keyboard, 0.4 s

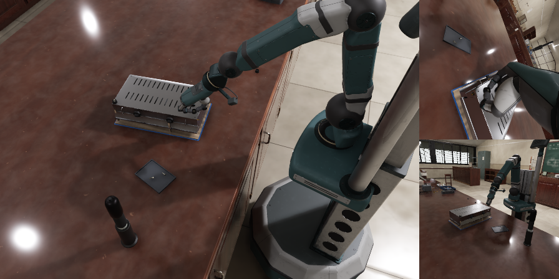R -62 830 798, -5 97 24, -98 0 -19, 3, tips 18 32 107, 18 59 108, 6 43 70. Base. Camera 944, -1 78 63, 100 1 0

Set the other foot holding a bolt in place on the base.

> f1 x1
